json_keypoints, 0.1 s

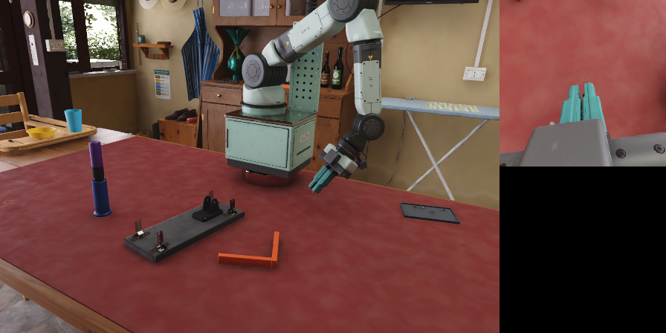R 182 247 843, 35 -48 -80, -43 -85 32, 6. Camera 1125 572 1240, -82 -47 -33, -51 86 2
{"arm": {"points": [139.5, 304.8, 939.4, 187.5, 258.2, 838.9, 176.4, 236.2, 847.2]}}

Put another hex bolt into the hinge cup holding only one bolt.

{"arm": {"points": [178.3, 261.6, 947.3, 212.0, 213.7, 842.1, 203.8, 196.9, 849.1]}}
